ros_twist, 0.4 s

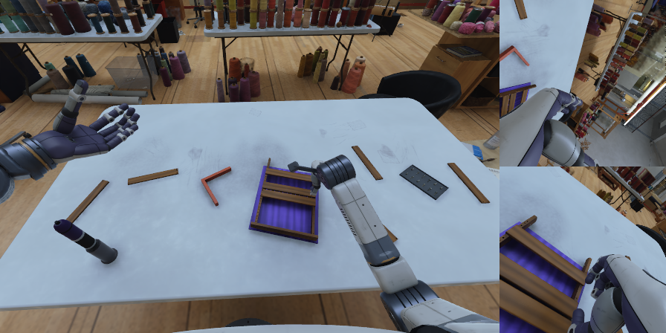R 550 -244 88, 0 0 -100, 97 -26 0, 26, tips 16 19 106, 16 75 108, 6 43 74, -10 40 66, -21 39 59. L 505 258 462, 58 -64 50, -60 7 79, 96, tips 15 12 123, 21 -106 124, 4 -106 125, -13 -107 122, -28 -104 102. Base. Head -3 49. Camera 128 -4 689, 65 -3 -76, -5 -100 0

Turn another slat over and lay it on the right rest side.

right_twist: {linear: {x: 0.000, y: 0.000, z: 0.000}, angular: {x: 0.00, y: 0.00, z: 0.00}}
right_gripper: {position: 0.026}
right_thumb: {thumb_x: 0.000, thumb_y: 0.000, thumb_z: 0.000}
right_index: {index_x: 0.000, index_y: 0.000, index_z: 0.000}
right_middle: {middle_x: 0.000, middle_y: 0.000, middle_z: 0.000}
right_ring: {ring_x: 0.000, ring_y: 0.000, ring_z: 0.000}
right_little: {little_x: 0.000, little_y: 0.000, little_z: 0.000}
left_twist: {linear: {x: 0.062, y: 0.025, z: -0.053}, angular: {x: -2.11, y: 1.18, z: 0.21}}
left_gripper: {position: 0.096}
left_thumb: {thumb_x: 0.000, thumb_y: 0.000, thumb_z: 0.000}
left_index: {index_x: 0.000, index_y: 0.000, index_z: 0.000}
left_middle: {middle_x: 0.000, middle_y: 0.000, middle_z: 0.000}
left_ring: {ring_x: 0.000, ring_y: 0.000, ring_z: 0.000}
left_little: {little_x: 0.000, little_y: 0.000, little_z: 0.000}
cmd_vel: {linear: {x: 0.000, y: 0.000}, angular: {z: 0.000}}
head: {pan: 0.00, tilt: 0.00}
